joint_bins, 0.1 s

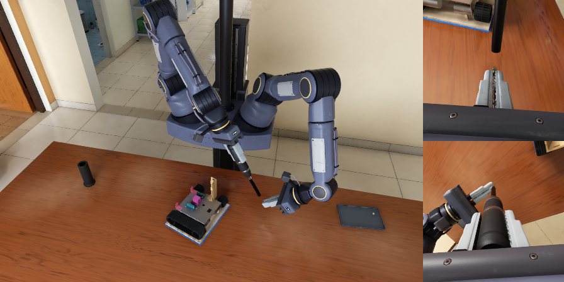R joints -43 38 -5 104 14 29 62, 392 138 241, 8 49 -87, -57 -69 -45, 32. L joints 18 52 -21 93 38 67 23, 412 251 64, -13 -73 -67, -98 18 0, 2. Torso joints 535. Base. Camera 1143 244 915, -76 -20 -62, -24 97 -1

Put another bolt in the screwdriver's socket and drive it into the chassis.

128 128 128 128 128 128 128 0 127 126 128 130 128 128 129 0 128 128 128 128
